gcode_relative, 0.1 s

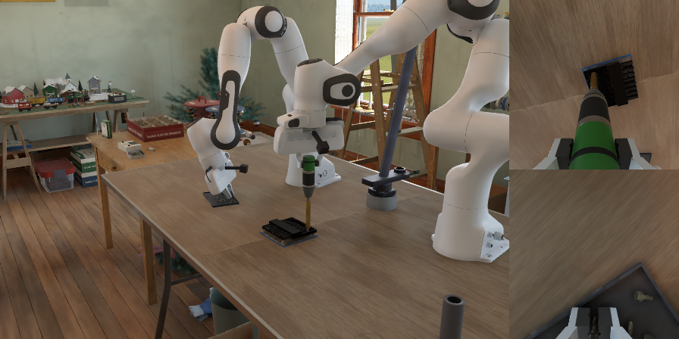R 398 -352 19, -29 30 -91, 72 70 0, 7. L 360 60 230, 1 1 -100, 97 -26 0, 35. Camera 1202 1146 635, -50 -82 -30, -85 52 -2

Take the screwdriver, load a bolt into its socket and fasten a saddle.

T1 G91 G1 X0.0 Y0.0 Z0.0 A0.0 B0.0 C0.0 S0.1
T2 G91 G1 X0.0 Y0.0 Z0.0 A0.0 B0.0 C0.0 S0.0
